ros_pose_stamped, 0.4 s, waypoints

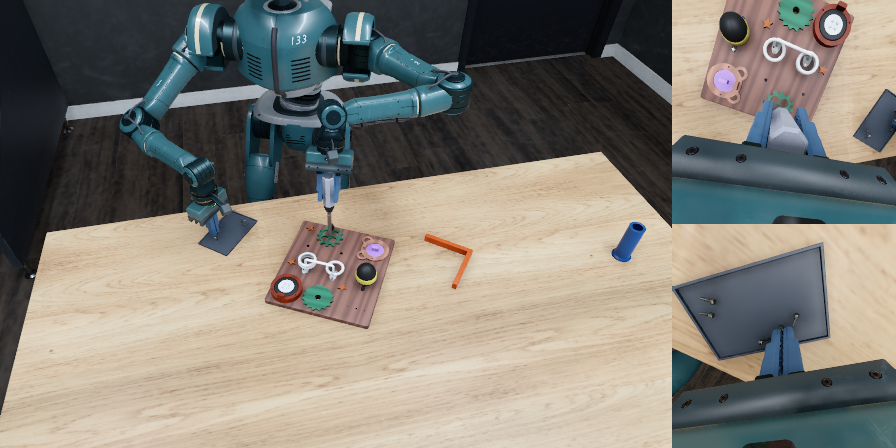R 454 -134 15, 0 0 -100, 94 -33 0, 2. L 441 188 172, 34 0 -94, 0 -100 0, 28. Base. Camera 1373 361 1044, -69 -11 -72, -15 99 -1
right_pose: {position: {x: 0.4539, y: -0.1335, z: 0.0150}, orientation: {x: 0.816, y: 0.578, z: 0.000, w: 0.000}}
right_gripper: {position: 0.0018}
left_pose: {position: {x: 0.4408, y: 0.1884, z: 0.1722}, orientation: {x: -0.985, y: 0.000, z: -0.173, w: 0.002}}
left_gripper: {position: 0.0277}
base: {forward: 0.0000, left: 0.0000, turn_left: 0.000}

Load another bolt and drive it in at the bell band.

right_pose: {position: {x: 0.4555, y: -0.1277, z: 0.0311}, orientation: {x: 0.811, y: 0.585, z: 0.013, w: -0.018}}
right_gripper: {position: 0.0000}
left_pose: {position: {x: 0.4409, y: 0.1884, z: 0.1692}, orientation: {x: -0.985, y: 0.000, z: -0.171, w: 0.001}}
left_gripper: {position: 0.0003}
base: {forward: 0.0000, left: 0.0001, turn_left: 0.000}
